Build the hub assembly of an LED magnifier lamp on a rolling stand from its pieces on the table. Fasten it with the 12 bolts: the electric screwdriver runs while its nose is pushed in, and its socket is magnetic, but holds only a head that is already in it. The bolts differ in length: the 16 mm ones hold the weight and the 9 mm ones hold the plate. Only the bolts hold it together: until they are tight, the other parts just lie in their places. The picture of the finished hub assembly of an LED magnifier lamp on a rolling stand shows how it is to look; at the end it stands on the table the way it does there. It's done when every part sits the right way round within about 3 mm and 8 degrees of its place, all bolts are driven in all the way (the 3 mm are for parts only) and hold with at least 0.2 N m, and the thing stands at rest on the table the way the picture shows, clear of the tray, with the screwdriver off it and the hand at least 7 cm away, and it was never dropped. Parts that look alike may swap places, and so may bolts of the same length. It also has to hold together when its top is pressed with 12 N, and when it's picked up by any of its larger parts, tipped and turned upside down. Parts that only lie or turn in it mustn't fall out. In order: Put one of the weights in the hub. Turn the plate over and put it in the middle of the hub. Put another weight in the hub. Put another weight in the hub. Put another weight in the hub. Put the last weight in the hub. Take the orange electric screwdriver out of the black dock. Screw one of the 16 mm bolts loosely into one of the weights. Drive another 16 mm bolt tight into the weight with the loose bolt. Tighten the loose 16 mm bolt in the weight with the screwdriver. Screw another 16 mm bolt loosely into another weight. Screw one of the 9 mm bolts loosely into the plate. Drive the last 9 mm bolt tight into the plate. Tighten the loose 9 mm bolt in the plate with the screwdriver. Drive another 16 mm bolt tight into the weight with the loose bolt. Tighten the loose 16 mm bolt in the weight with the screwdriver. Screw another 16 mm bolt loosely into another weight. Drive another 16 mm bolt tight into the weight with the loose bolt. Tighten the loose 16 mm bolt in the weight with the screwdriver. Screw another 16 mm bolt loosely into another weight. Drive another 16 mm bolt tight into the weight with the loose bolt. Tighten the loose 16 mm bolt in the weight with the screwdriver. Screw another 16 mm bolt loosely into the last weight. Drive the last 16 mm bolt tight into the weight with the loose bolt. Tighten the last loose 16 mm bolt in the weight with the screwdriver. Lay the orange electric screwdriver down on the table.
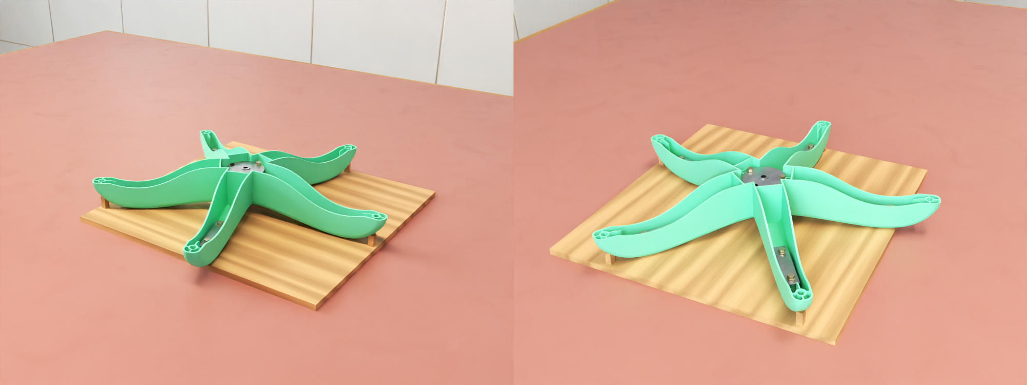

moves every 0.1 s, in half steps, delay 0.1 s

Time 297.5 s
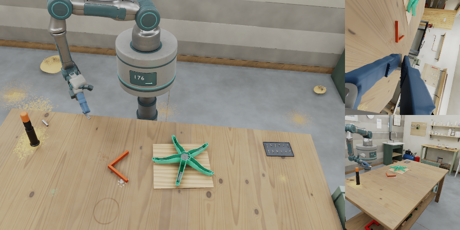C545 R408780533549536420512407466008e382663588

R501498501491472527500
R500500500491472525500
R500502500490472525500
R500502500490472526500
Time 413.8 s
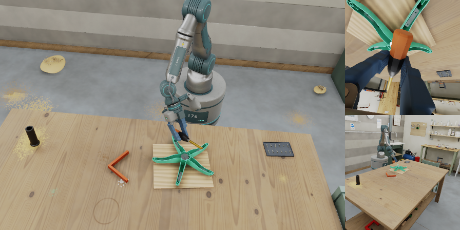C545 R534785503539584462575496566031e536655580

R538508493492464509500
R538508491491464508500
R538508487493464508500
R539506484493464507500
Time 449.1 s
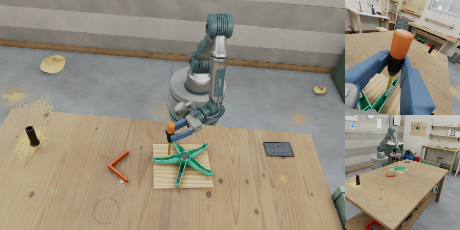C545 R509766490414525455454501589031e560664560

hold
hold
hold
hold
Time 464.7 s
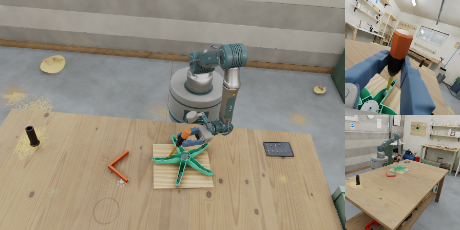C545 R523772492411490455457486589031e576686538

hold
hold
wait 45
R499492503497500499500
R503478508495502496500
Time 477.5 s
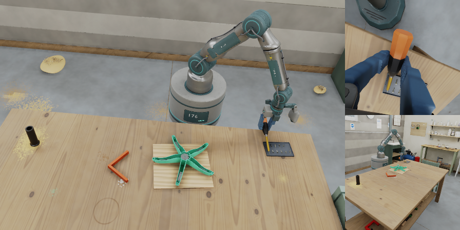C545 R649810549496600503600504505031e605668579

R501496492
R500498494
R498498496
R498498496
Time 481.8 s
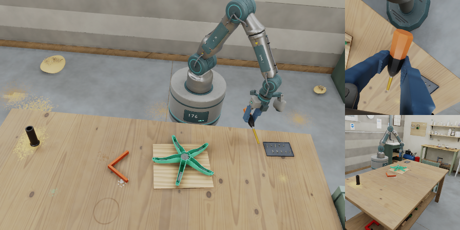C545 R622791544484599498595516528031e585656588

R399464482498476521500
R402464482499476521500
R401464480499476522500
R400462478500478523500
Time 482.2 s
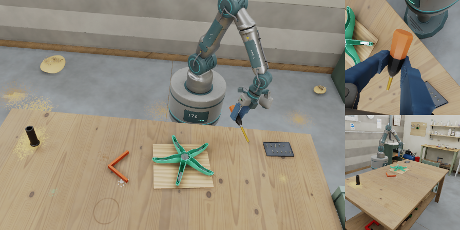C545 R599783539471595493584529546031e576652592

R398460476500480524500
R395458476502480524500
R393460476504480527500
R395462476504480528500
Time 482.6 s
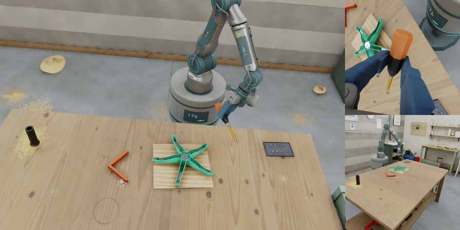C545 R581777535459591490573539556031e569650596

R398464473505480530500
R399464472508480531500
R400464471511480530500
R401466467512480531500
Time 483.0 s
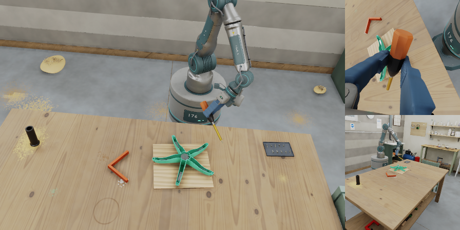C545 R560770529445582487555548568031e564649597

R405466464514482532500
R410468463516482533500
R417468461518484534500
R420470462518484533500
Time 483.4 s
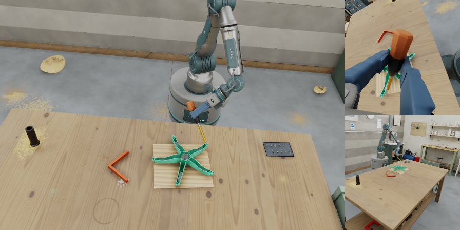C545 R538763521428569487533549581031e563650593

R426472460520484530500
R428476460521484530500
R433482460521486529500
R439490458524486529500
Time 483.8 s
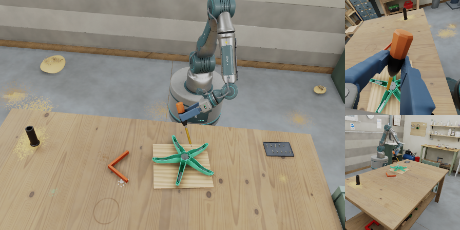C545 R523758512417554488514541590031e562653584

R442496455525486529500
R444500453525486527500
R447506454525488526500
R451512455527488524500
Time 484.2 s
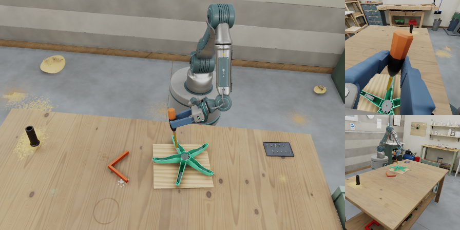C545 R511758503409540489499525597031e562658571

R456518458525490521500
R462524463521490519500
R472528470517492515500
R478530478514494512500
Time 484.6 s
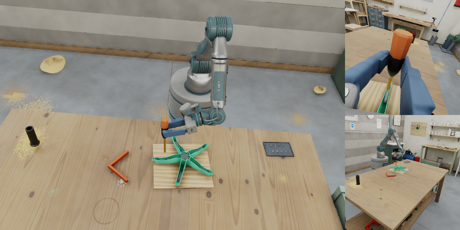C545 R502763495405528489490507599031e560665558

R486530488508496506500
R494530496504498504500
R498518500
R500506500
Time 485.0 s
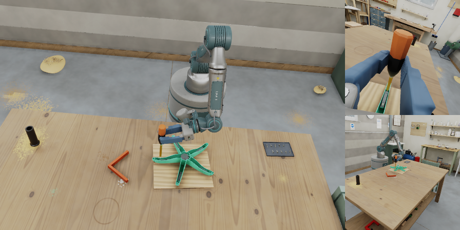C545 R500769492404524488488501599031e559672549

hold
hold
hold
hold
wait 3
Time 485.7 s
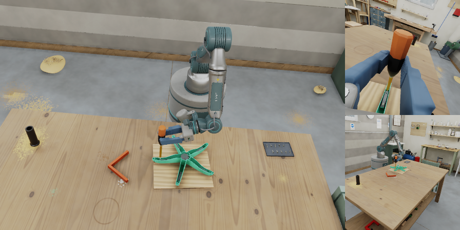C545 R500770492404525488488501599031e559672548

hold
hold
hold
hold
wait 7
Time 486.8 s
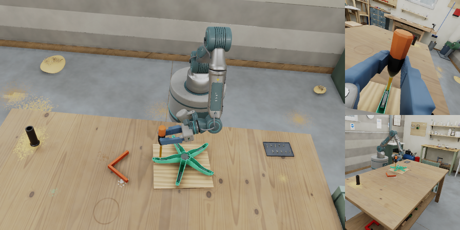C545 R500770492404525488488501599031e559672548

hold
hold
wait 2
R502496502
R506498503
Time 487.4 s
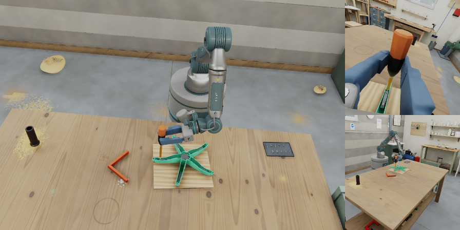C545 R500770492404525488488501599031e559672548

R508500501
R506504501
R502504500
R500504502
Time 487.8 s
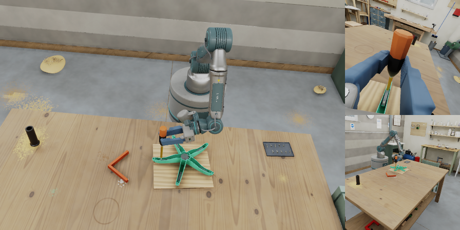C545 R501771492404524488488501599031e560673548

R500504502
R500502504
R500500504
R500500502
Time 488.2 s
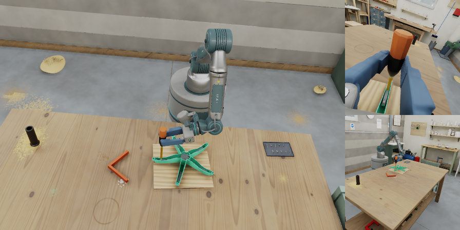C545 R501772492404524488488501599031e560674547

R502502500
hold
R500500502
hold
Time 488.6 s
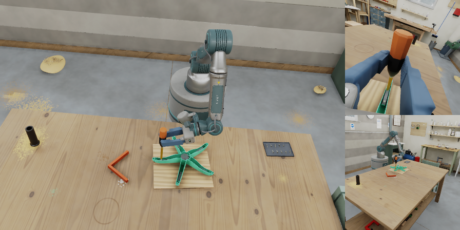C545 R501773492404524488488501599031e560674546

hold
R500500502
R500500502
R500500502
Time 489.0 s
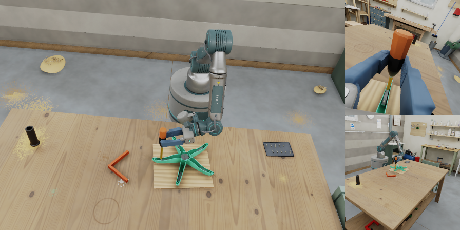C545 R501773492404525488488501599031e560675546

R500500504
R500502502
R500502502
R500502502
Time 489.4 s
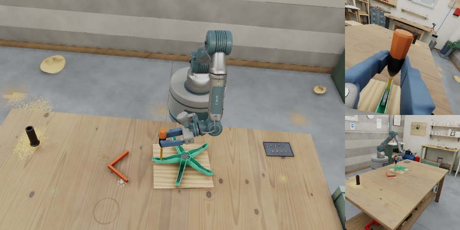C545 R501774492404525488488501599031e560675546

hold
R500500502
R500500502
R502500502
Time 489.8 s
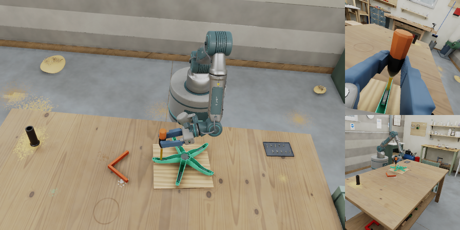C545 R501775492404525488488501599031e560676545

R502500502
hold
hold
hold
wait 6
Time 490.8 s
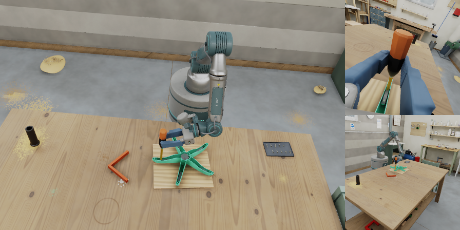C545 R501775492404524488488500599031e560676545

R498502502
R498504502
hold
hold
hold
